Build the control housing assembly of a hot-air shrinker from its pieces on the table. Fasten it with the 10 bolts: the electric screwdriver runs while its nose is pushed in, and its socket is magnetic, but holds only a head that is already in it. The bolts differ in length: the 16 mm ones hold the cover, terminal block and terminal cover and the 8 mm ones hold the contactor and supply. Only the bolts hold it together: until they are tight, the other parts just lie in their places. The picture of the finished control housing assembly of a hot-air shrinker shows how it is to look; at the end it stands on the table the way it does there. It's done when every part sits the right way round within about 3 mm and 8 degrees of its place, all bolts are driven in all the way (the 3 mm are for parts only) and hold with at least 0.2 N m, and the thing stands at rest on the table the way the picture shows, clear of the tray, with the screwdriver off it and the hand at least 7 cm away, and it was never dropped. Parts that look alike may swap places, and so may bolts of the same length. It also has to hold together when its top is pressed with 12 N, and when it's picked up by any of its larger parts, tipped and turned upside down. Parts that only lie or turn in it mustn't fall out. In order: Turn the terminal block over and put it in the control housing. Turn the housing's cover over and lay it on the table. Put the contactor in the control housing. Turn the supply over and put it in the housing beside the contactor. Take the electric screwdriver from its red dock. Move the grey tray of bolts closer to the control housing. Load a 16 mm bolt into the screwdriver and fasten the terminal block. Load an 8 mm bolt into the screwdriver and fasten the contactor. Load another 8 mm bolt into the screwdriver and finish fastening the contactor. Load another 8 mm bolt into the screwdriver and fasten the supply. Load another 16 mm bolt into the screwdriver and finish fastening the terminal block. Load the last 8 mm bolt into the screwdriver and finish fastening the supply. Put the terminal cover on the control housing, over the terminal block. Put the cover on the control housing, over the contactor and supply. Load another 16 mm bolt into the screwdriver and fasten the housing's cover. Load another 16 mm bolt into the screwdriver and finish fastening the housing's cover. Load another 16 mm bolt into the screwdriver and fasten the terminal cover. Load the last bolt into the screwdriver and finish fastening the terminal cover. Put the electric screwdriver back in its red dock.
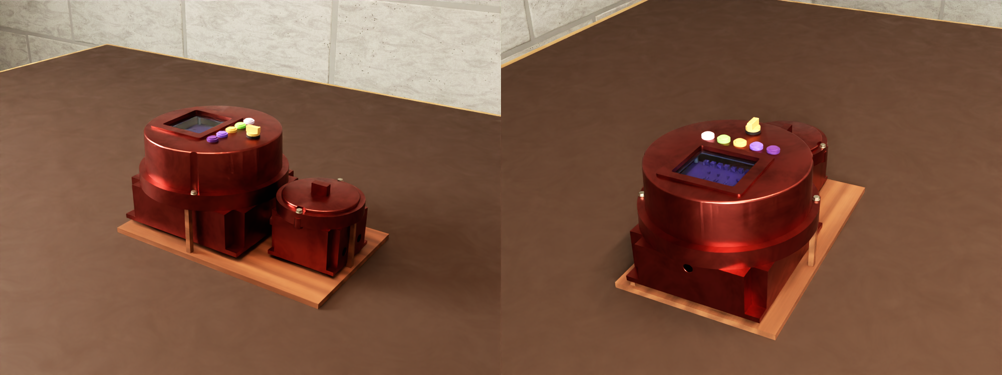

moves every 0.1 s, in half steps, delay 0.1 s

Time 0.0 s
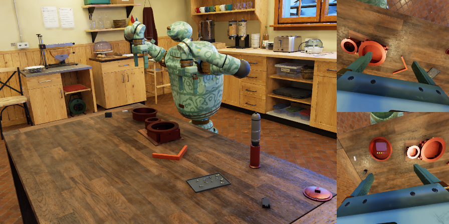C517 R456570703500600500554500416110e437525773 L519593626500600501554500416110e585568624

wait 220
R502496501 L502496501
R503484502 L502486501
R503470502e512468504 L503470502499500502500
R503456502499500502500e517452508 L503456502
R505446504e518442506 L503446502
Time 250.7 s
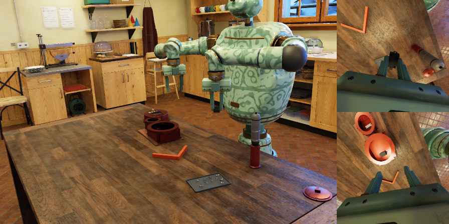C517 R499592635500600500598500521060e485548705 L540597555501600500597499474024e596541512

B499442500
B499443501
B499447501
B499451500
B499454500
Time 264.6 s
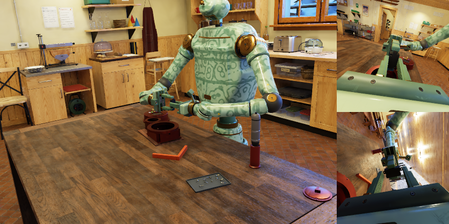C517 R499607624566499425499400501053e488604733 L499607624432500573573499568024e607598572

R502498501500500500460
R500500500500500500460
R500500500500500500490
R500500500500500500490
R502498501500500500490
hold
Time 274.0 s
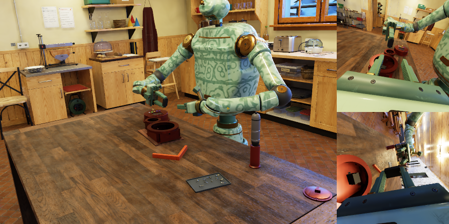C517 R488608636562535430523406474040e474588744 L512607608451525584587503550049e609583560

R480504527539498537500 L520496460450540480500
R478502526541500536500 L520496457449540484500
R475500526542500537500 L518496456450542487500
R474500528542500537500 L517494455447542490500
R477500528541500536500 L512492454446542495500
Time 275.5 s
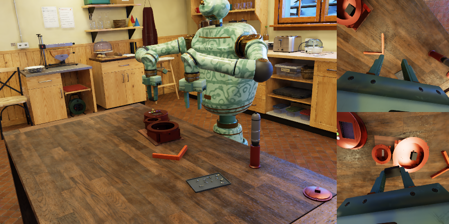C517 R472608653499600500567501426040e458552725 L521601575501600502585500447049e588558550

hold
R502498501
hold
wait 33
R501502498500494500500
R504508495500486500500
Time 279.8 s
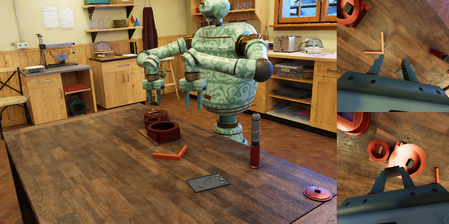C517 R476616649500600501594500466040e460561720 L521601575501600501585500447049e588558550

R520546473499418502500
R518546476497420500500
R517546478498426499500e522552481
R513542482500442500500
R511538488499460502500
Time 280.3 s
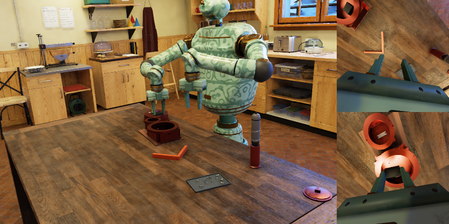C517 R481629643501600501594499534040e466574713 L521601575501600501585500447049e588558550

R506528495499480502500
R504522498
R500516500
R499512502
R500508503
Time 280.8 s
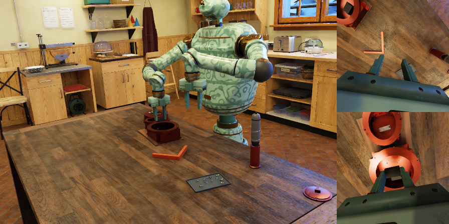C517 R481635642500600500591500542040e468578713 L521601575501600501585500447049e588558550

hold
hold
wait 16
R502506501498500499500
R502516501
R500528500497500500500
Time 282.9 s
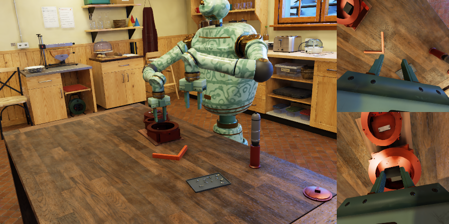C517 R482636642501600500591499542040e468579714 L521601575501600501585500447049e588558550

R500538500
R502544501
R502542501
R502534501
R502522501
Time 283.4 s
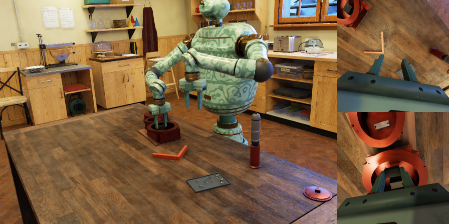C517 R482647642501600499591500542040e472585714 L521601575501600501585500447049e588558550

R500512500
R500510500
R502506501
R502502501
hold
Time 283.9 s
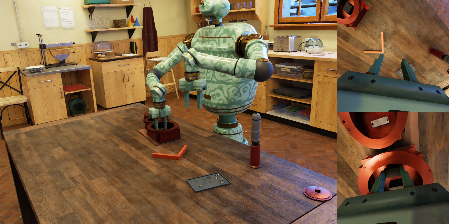C517 R482650642501600499591500542040e473586714 L521601575501600501585500447049e588558550

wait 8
R500500500
R502504501
R502506501
R502506501
R500504500
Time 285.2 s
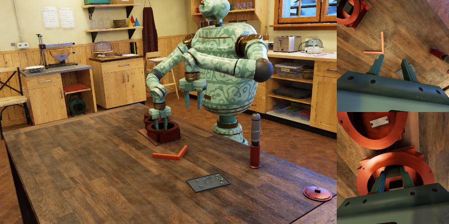C517 R482651642501600499591500542040e473587714 L521601575501600501585500447049e588558550

R500504500
R500504500
R502504501502498501500
hold
R500502500500500500500
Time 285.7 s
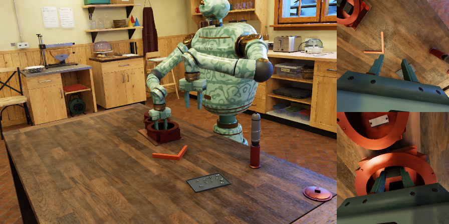C517 R482652642500600499591500542040e473587714 L521601575501600501585500447049e588558550

hold
R500502500
hold
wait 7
R502500501500500500514
R502500501500500500505
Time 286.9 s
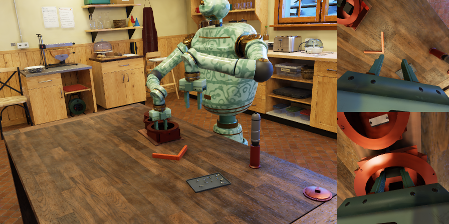C517 R482653642500600499591500542040e474587714 L521601575501600501585500447049e588558550

hold
hold
R500496500
R500488500
R499478502
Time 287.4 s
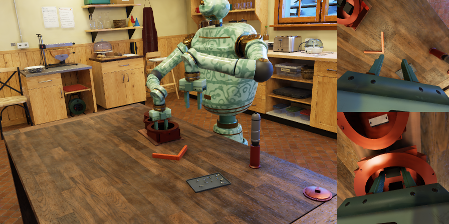C517 R482653642501600499591500542045e474587714 L521601575501600501585500447049e588558550

R500466503
R502454501
R502444501
R500446500
R500458500
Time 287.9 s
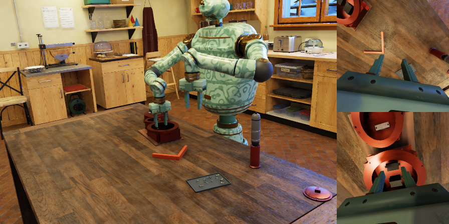C517 R482640643500600499591500542045e469581714 L521601575501600501585500447049e588558550

R500476500
R500490500
hold
hold
hold
R502498501
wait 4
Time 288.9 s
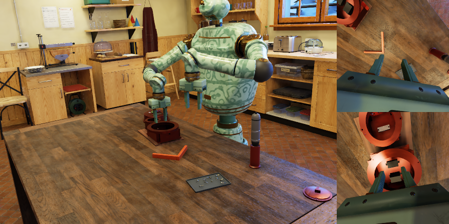C517 R482637643500600499591500542045e468579714 L521601575501600501585500447049e588558550

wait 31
R503496500 L504500498
R504484498 L509500492
R512470494500502500507 L517500478
R532456487500504500500e497482478 L527500458
R553446480500508500506 L539500439497500500500
R565438474502510501500 L547500428
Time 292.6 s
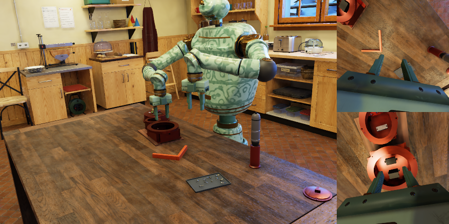C517 R485631641501600499591500541052e467576712 L524601570500600501585500447049e593558549

R569434472502510501500 L549500425
R571430469500508500500 L546500429
R570432470501508498500 L537498445
R567434471501510498500 L525500464
R565436471501510498506 L513498480
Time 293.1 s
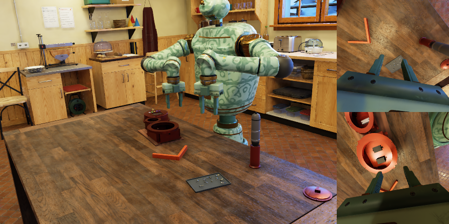C517 R505612632500600500595501532057e468560693 L537601551500600500585500447049e609555549

R567436471500510500500e524448438 L506498492
R567440471500508500497
R563442473501508498500 L502500501
R551448479501508498500
R536466485
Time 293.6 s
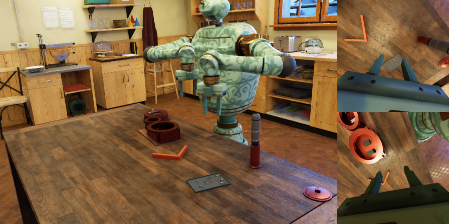C517 R522595625499600500597500523060e476545678 L538601549500600500585500447049e610555549

R522482491498502499500
R510492497
hold
hold
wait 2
B500501500
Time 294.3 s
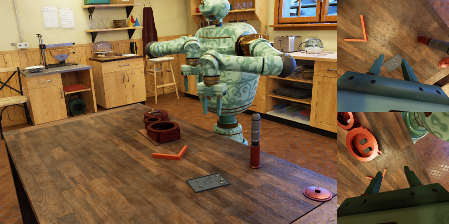C517 R526592623500600500598500522060e477543676 L538601549500600500585500447049e610555549

B500505500
B500511500
B500517500
B500523499
L501500498 B499528499
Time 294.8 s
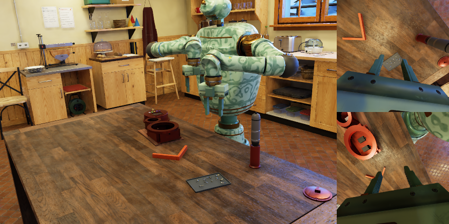C517 R529592618500600500598500522060e481543670 L541601544500600500585500447049e613555543

B499533500
B499538500
B500541499
B500545499
B499548499
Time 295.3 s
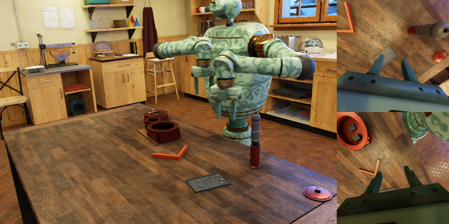C517 R540592602500600500598500522060e492543653 L551601528500600500584500446049e624555526

B499550499
B499551499
B499552499
B499553499
B500552499
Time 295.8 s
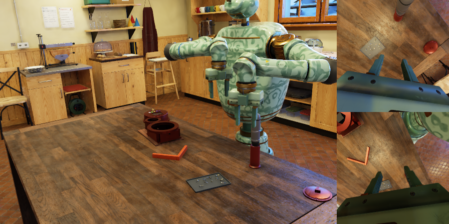C517 R553592581500600500598500521060e504543635 L564601507500600500584500446049e636555507

B500550500
B499549500
B499547499
B499543499
B499539499
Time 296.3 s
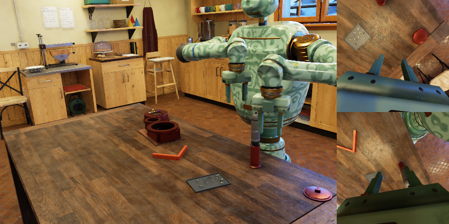C517 R569592557500600500598500521060e521543609 L579601483500600500584500446049e652555480

B500534500
B500530500
B500525499
B500519499
B500513500
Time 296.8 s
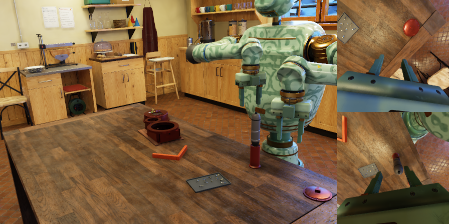C517 R577592543500600500598500521060e529543596 L588601469500600500584500446049e660555467

B500507500
hold
hold
hold
hold
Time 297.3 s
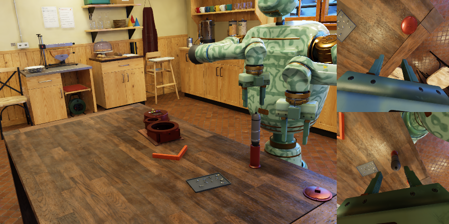C517 R578592541500600500598500521060e530543595 L589601467500600500584500446049e661555466

hold
hold
hold
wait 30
R503504500
R507512500500498500500
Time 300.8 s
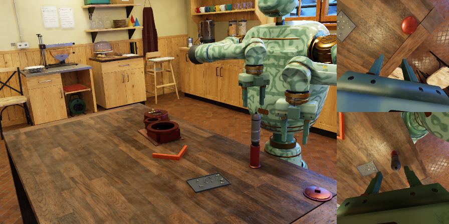C517 R578592541500600500598500521060e530543595 L589601467500600500584500446049e661555466

R511526498
R514540498500498500500
R511554498500498500500
R504564498
R501566498e506560505
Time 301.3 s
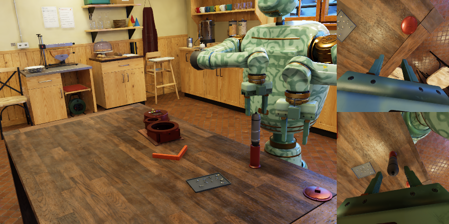C517 R581602540500600500597500522060e532549593 L589601467500600500584500446049e661555466

R502560501
R502546501
R502528501
R502516501
R500512500
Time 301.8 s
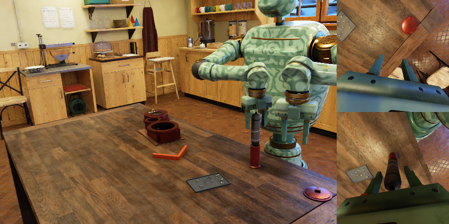C517 R581615540500600500597500522060e533561594 L589601467500600500584500446049e661555466

R500512500
R499510502
R500508503
hold
hold
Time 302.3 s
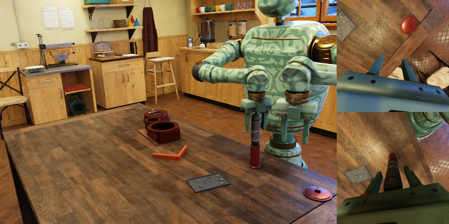C517 R581618540500600500597500522060e534563595 L589601467500600500584500446049e661555466

R500498500500500500460
R500498500500500500460
R500500500500500500460
R502500501500500500490
R502500501500500500490
R502492501500500500490
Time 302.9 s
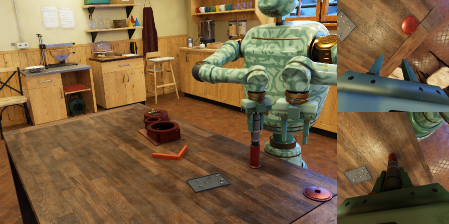C517 R581618540500600500597500522036e534563595 L589601467500600500584500446049e661555466

R502484501
R502472501
R502462501
R501448498e496468495
R501436498
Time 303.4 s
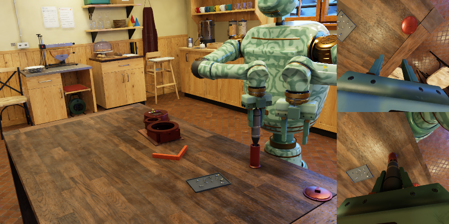C517 R581612540500600500597500522036e533559594 L589601467500600500584500446049e661555466

R502428501
R500426503
R500428503
R500430500
R500444500e500462500
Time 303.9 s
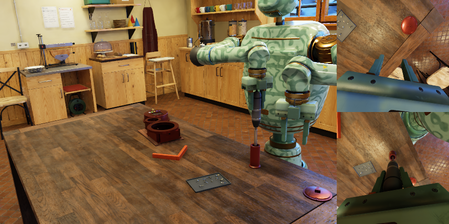C517 R581592540500600500597500523036e532542593 L589601467500600500584500446049e661555466

R500460500
R500480500
hold
hold
hold
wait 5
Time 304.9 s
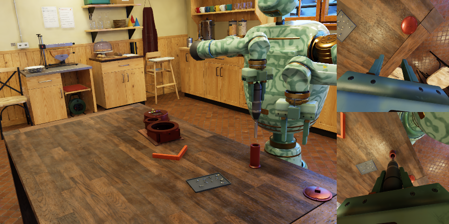C517 R581587540500600500597500522036e532539593 L589601467500600500584500446049e661554466

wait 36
B500497500
B500488500
B500478501
B501468501
B501458501
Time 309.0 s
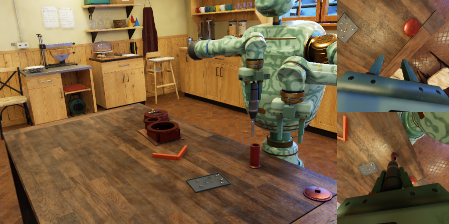C517 R577587547500600500597500523036e527539600 L585601474500600500584500446049e657554473

R498496503 B501450502
B501444502
B501439502
B501436502
B501435502
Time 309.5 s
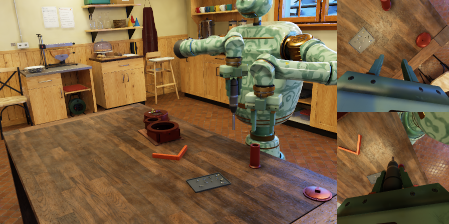C517 R562587570500600500597500523036e514539619 L571601496500600500584500446049e644554494

B501435502
B501438502
B500443502
B500449502
B501457501
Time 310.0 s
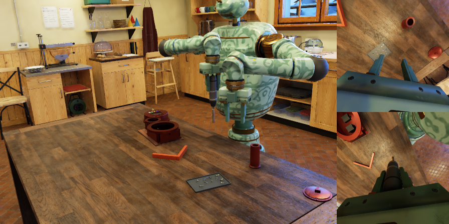C517 R545587597500600500597500524036e496539647 L554601524500600500585500447049e628554522

B501467501
B500476501
B500487500
hold
hold
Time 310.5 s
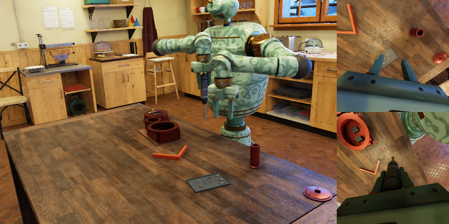C517 R538587609500600500597500524036e487539660 L547601535500600500585500447049e619554536

hold
hold
hold
hold
hold
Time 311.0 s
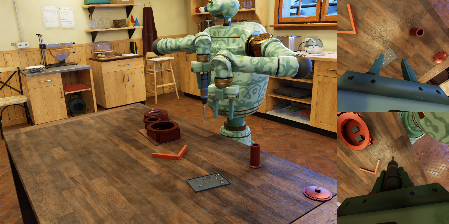C517 R538587608500600500597500524036e488539660 L547601535500600500585500447049e619554535

hold
hold
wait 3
L498502499500502500512
L494510495500506500500
L487524487500512500527
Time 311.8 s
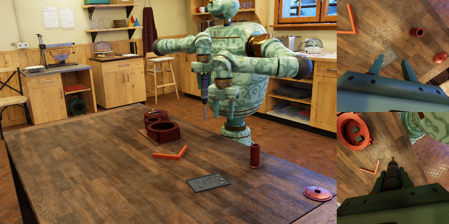C517 R538587608500600500597500524036e488539660 L547602534500600500584500446061e618555535

L481538475500520500500
L474550468500528500520
L468562460499534502500
L463570456499538502500
L462576454499540502500
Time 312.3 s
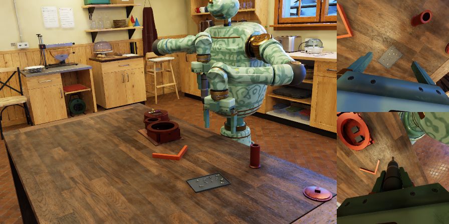C517 R538587608500600500597500524036e488539660 L540615526500600501569500428108e610564537

L462574454499540502500
L462576454497542500500
L466574456497538500500
L471564463499532502500
L478554473498522503500
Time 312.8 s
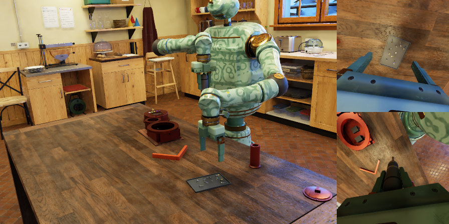C517 R538587608500600500597500524036e488539660 L530635514501600502539501408108e595574542

L488536486496510502500
L495524496
L500516500
L500510500
L500504500
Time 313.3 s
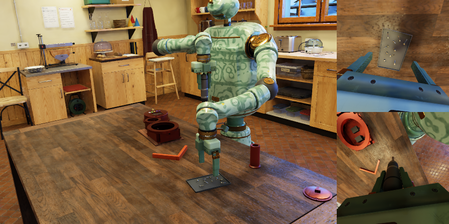C517 R538587608500600500597500524036e488539660 L528644511500600501532501405108e591577545

hold
hold
hold
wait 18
L500502500
L500512500
